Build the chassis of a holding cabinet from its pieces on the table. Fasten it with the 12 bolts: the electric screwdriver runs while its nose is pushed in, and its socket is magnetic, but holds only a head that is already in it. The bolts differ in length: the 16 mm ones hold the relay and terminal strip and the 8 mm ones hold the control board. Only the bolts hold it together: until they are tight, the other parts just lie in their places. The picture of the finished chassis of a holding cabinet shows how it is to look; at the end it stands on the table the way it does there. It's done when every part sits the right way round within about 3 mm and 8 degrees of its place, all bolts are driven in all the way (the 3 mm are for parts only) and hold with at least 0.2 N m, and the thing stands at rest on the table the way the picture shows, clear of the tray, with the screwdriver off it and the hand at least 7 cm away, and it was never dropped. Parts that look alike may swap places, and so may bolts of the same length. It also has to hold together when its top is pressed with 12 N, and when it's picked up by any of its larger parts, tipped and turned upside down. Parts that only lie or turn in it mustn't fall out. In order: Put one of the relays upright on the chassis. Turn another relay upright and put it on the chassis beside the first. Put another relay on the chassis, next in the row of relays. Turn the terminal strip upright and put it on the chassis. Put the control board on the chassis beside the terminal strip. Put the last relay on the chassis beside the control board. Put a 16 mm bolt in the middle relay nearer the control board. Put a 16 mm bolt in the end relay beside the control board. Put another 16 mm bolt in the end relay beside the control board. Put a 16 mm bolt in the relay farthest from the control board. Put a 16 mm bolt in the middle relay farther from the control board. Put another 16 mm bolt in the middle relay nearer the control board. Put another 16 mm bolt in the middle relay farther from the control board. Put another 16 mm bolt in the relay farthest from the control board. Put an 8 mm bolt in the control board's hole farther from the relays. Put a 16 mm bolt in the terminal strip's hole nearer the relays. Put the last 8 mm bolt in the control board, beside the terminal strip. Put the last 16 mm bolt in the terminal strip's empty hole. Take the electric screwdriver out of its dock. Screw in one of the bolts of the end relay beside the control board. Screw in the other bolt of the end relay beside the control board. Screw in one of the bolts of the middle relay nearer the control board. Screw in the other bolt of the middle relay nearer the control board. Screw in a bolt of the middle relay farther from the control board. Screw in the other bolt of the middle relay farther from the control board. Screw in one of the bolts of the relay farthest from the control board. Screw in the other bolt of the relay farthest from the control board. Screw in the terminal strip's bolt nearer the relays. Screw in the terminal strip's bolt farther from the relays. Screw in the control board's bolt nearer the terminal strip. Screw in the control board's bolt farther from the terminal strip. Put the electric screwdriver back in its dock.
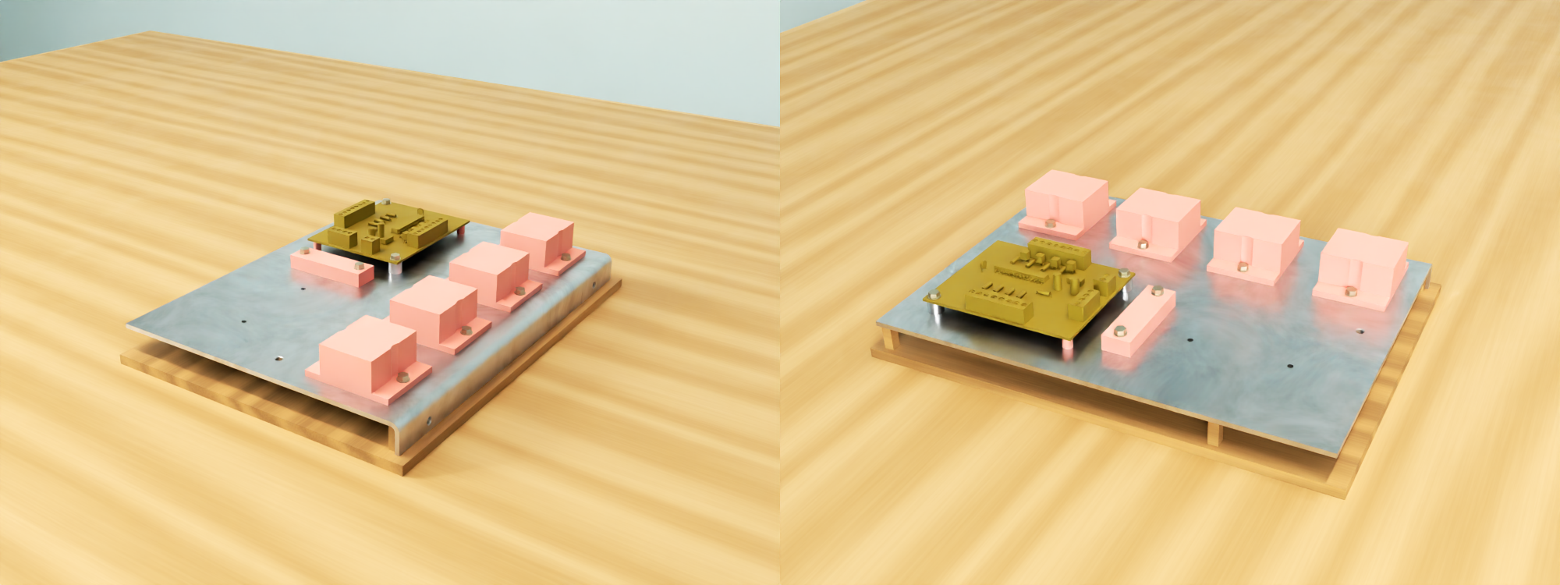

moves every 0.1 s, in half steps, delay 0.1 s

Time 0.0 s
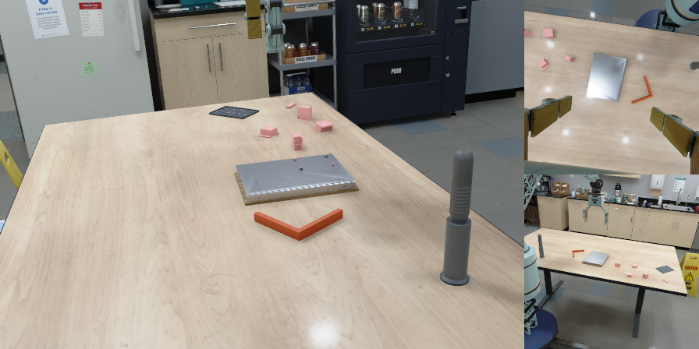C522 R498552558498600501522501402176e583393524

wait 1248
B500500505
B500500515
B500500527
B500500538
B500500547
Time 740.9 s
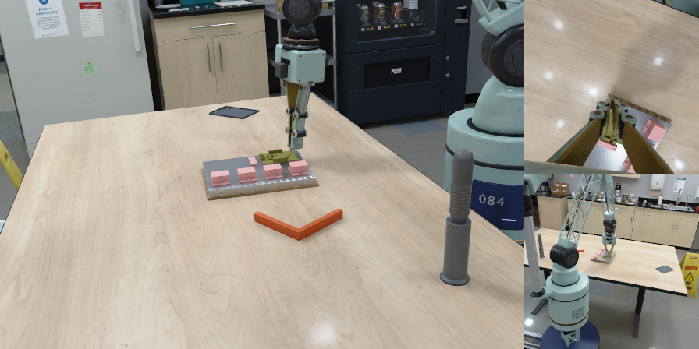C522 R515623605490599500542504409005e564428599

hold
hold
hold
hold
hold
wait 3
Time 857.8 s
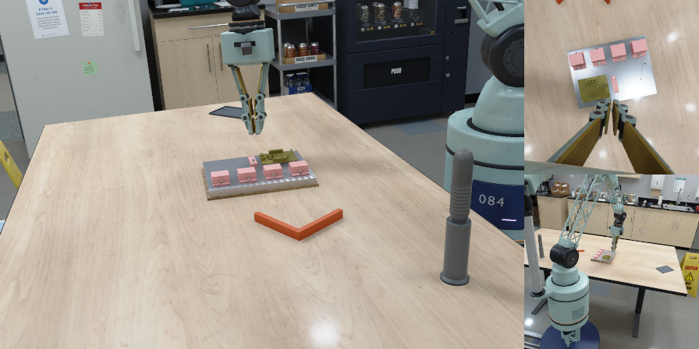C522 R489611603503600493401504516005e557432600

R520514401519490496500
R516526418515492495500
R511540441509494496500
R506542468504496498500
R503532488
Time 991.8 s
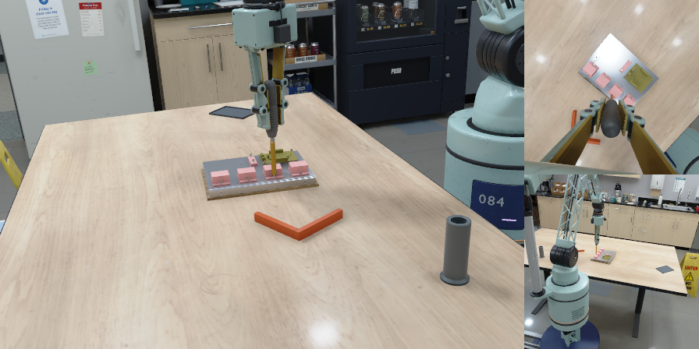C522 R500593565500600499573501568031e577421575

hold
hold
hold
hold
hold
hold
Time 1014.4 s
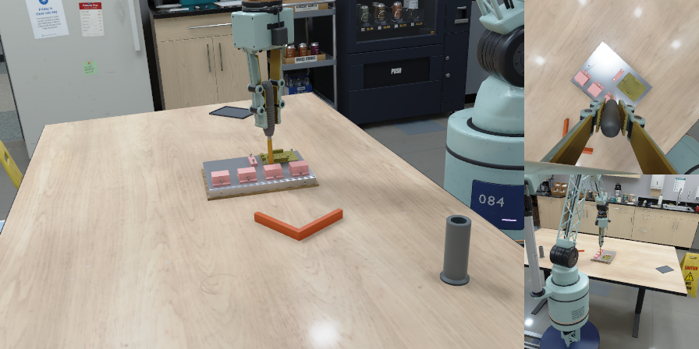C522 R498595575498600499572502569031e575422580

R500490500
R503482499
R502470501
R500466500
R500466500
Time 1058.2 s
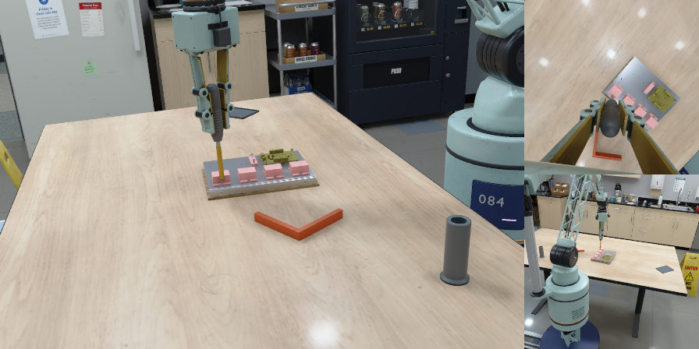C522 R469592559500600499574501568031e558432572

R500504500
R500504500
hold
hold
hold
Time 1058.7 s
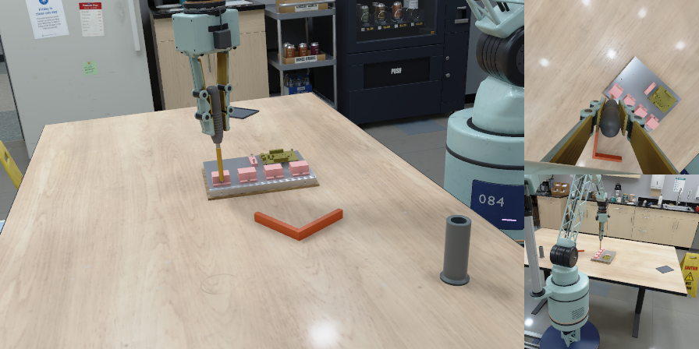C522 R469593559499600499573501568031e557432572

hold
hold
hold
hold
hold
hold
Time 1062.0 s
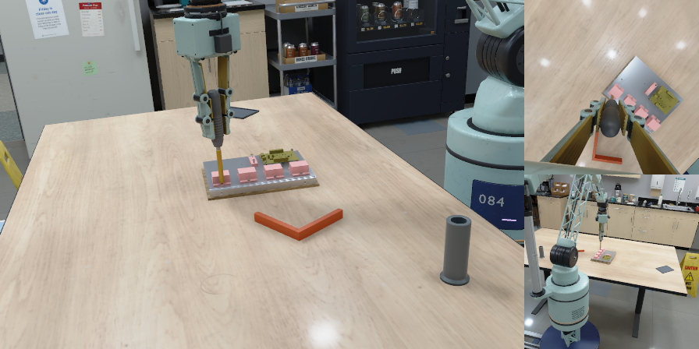C522 R469595559499600499573502568031e556433572

hold
hold
hold
hold
hold
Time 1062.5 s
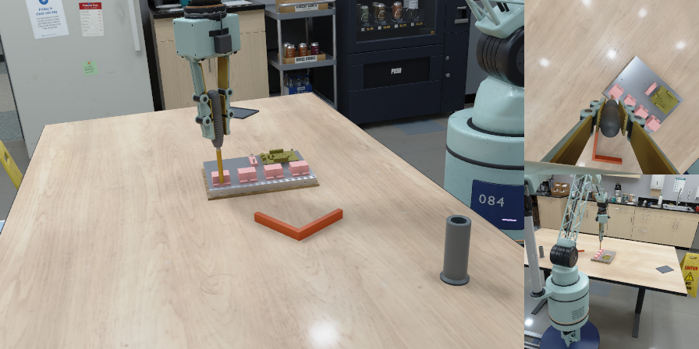C522 R469595559499600499573502568031e556433572

hold
hold
hold
hold
R500512500
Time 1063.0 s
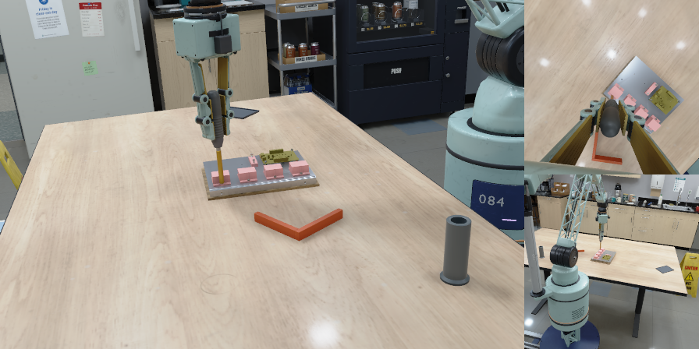C522 R469596559499600499573502568031e556433572

hold
R500512500
hold
R502514501
hold
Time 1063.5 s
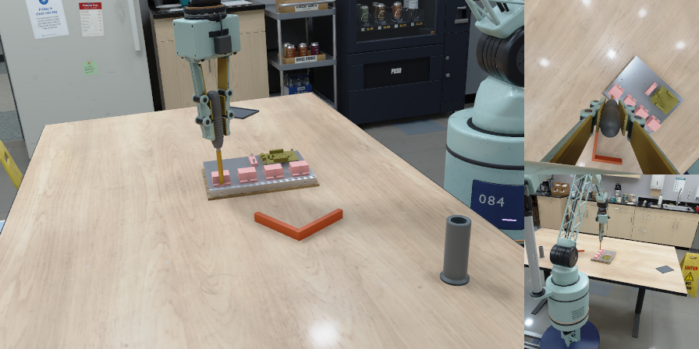C522 R469596559499600499573501568031e555433572

hold
R500512500
hold
hold
hold
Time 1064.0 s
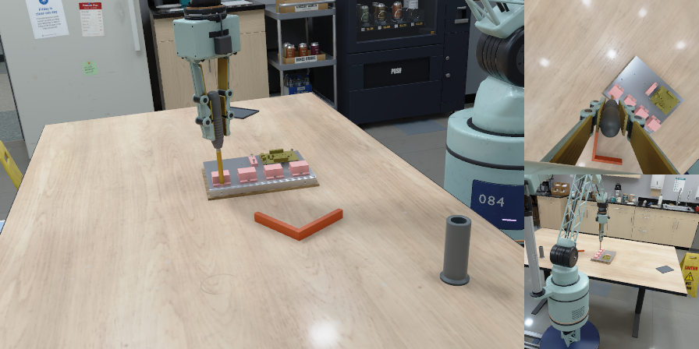C522 R469596559499600499573502568031e555433572

R500512500
hold
hold
hold
hold
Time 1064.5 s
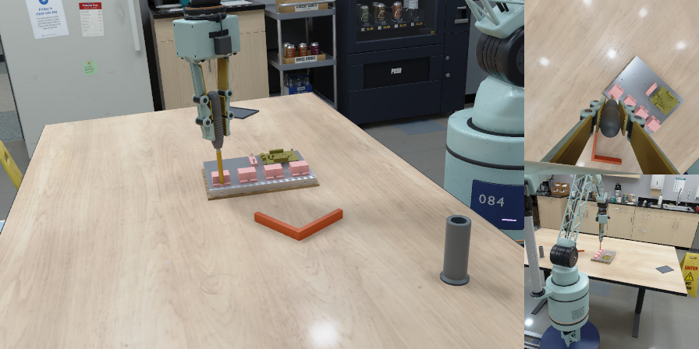C522 R469596559499600499573501568031e555433572

hold
hold
R500514500
hold
R500512500
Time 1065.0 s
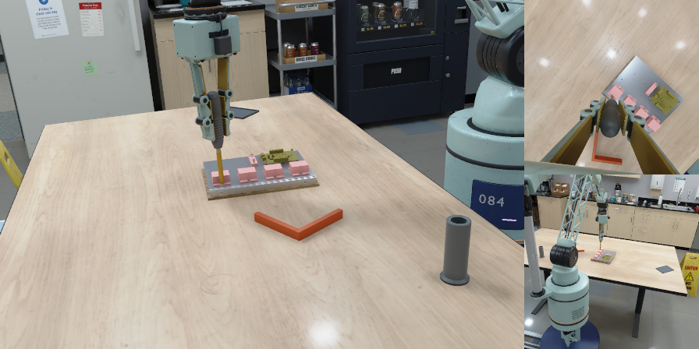C522 R469596559499600499573501568031e555433572

hold
hold
hold
hold
hold
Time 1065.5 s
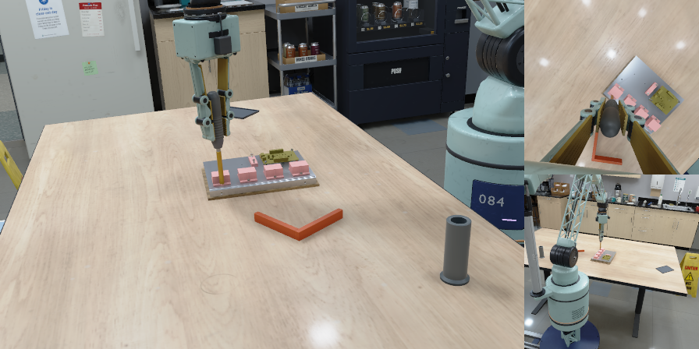C522 R469596559499600499573501568031e555433572

hold
hold
hold
hold
hold
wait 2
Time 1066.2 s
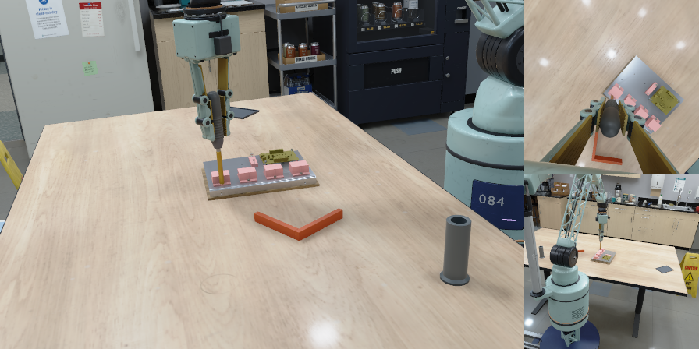C522 R469596559499600499573501568031e555433572

hold
hold
hold
R500508500500498500500
R500502500500494500500
R502498501
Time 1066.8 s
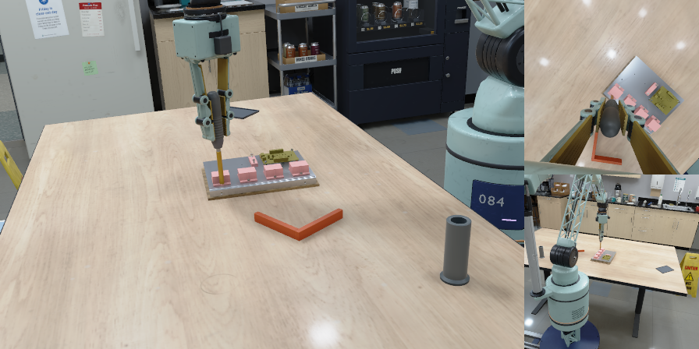C522 R469596559499600499573501569031e555433572

R502496501
R502490501
R501482498501500498500
R501470498
R498462499
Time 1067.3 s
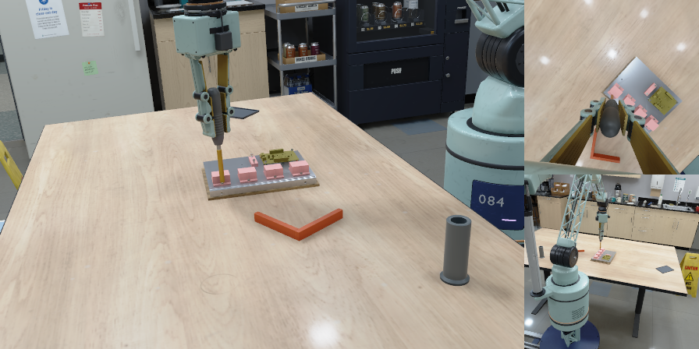C522 R469593559499600499572501570031e557432572

R500466500
R499474502
R498486506
R499494513
R496498526500502500500
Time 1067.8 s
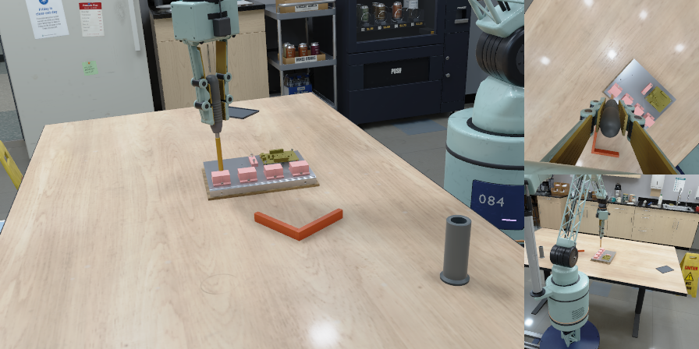C522 R469587560500600499572501570031e560430573

R495498537500504500500
R495504542500504500500
R495510537
R497514524
R499514509
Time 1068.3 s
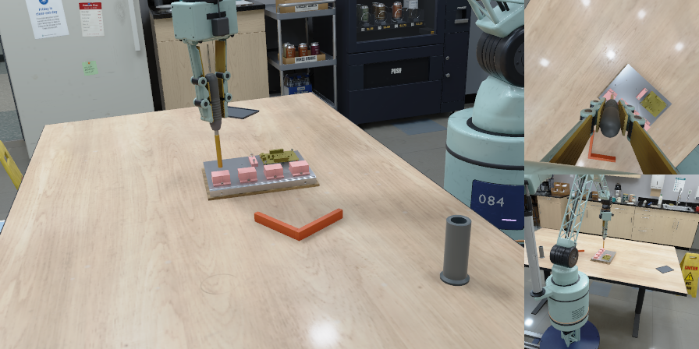C522 R467588569500600498573501568031e559430577

hold
hold
hold
hold
hold
R500498500500502500500
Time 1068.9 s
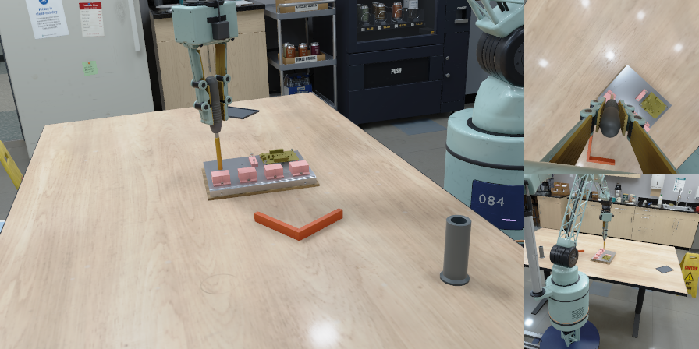C522 R467590569500600499573501568031e558431577

hold
hold
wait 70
R499500502
R497502505
R496504507
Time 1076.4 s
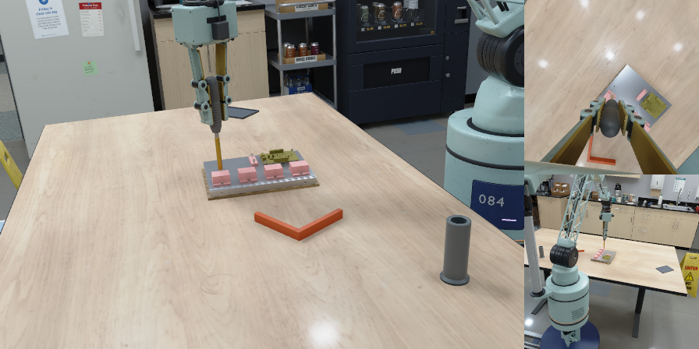C522 R467590569499600499574501568031e558431577

R497508505
R499510502
R499510497
R499508497
R501506498
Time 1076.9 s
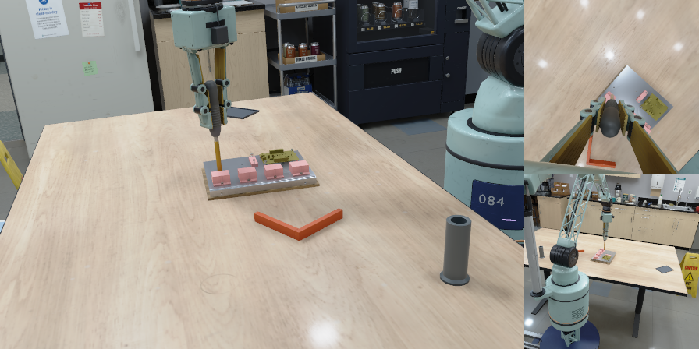C522 R467593570500600499574501568031e556432577

hold
hold
hold
hold
R500500500
hold
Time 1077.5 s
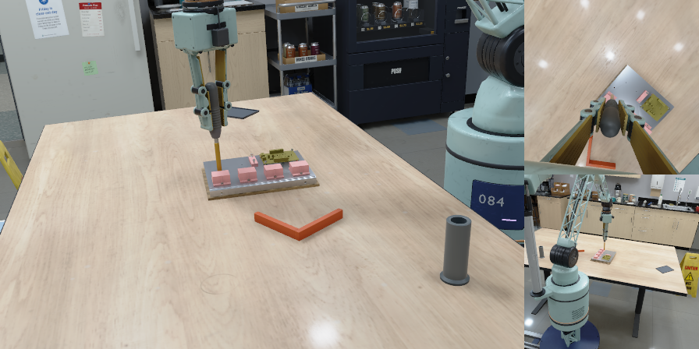C522 R467593570499600499574501568031e556432577

hold
hold
hold
hold
hold
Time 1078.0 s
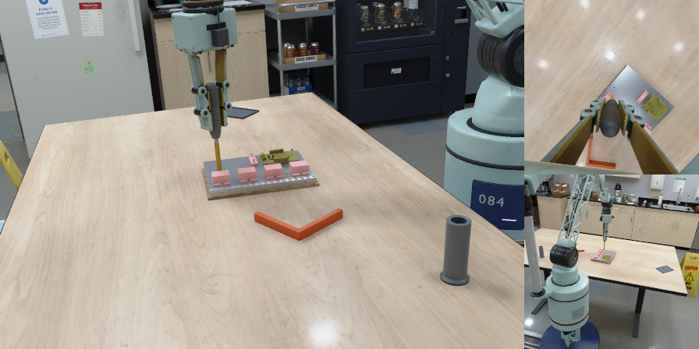C522 R467594570499600499574501568031e556432577

R500500500
R500506500
R500512500
R500516500
hold
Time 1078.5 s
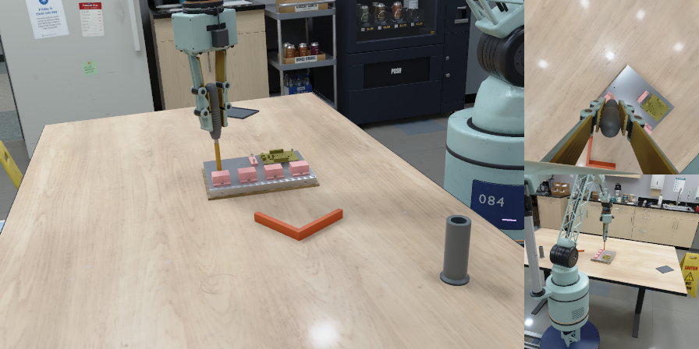C522 R467594570499600499574501568031e555433577

hold
R502510501
R502512501
hold
R500512500501500498500
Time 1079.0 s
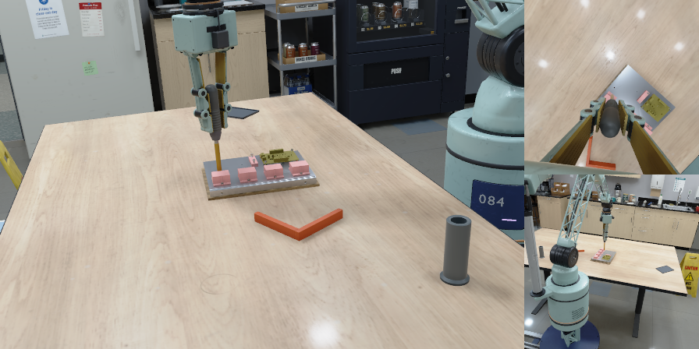C522 R467595570499600499574502568031e555433577

hold
hold
R502512501
hold
R502512501
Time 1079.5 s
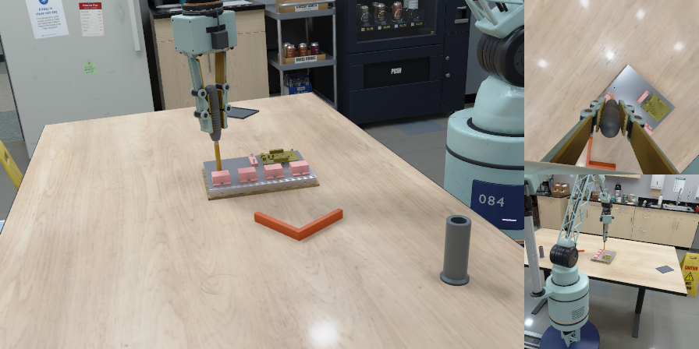C522 R467595570500600499574501568031e555433577

hold
hold
R500514500
hold
hold
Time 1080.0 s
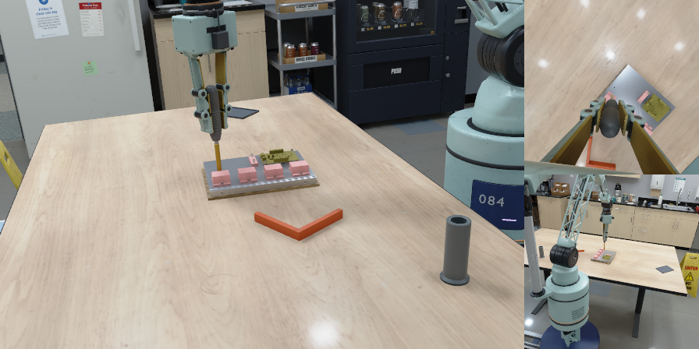C522 R467595570500600499574501568031e555433577

R502512501
hold
R502514501
hold
hold
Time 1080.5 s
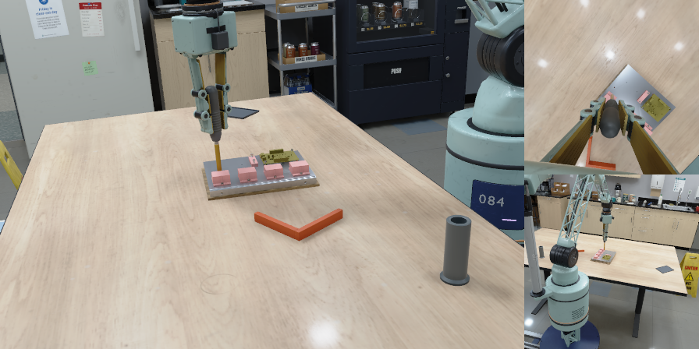C522 R467595569500600499574501568031e554433577

hold
hold
hold
hold
R499514502
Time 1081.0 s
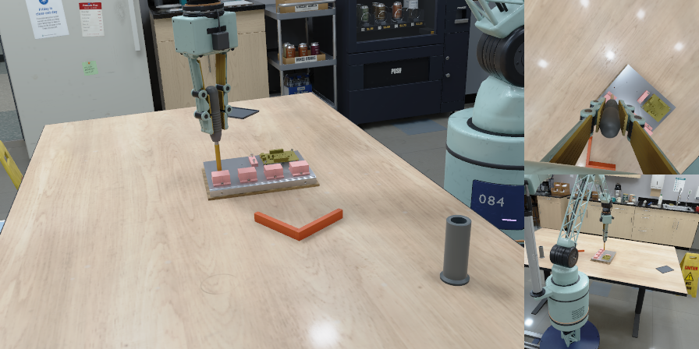C522 R467595569499600499574501568031e555433577

hold
hold
R502512501
hold
hold
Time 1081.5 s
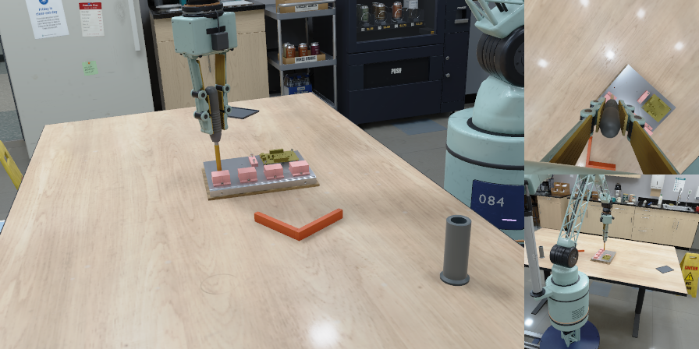C522 R467596570500600499574501568031e554433577

hold
R500512500
R500514500
hold
hold
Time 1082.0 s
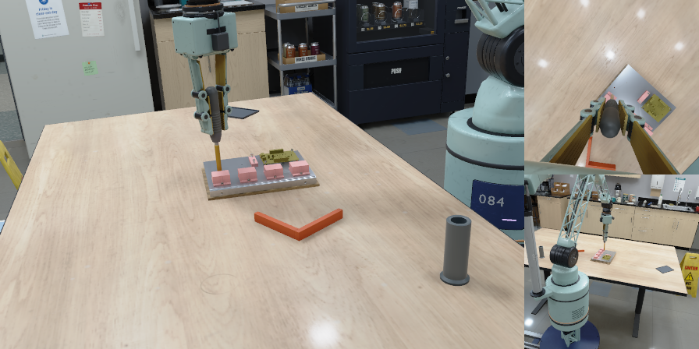C522 R467596570500600499574501568031e554433577

R502512501
hold
hold
R500512500
R500512500
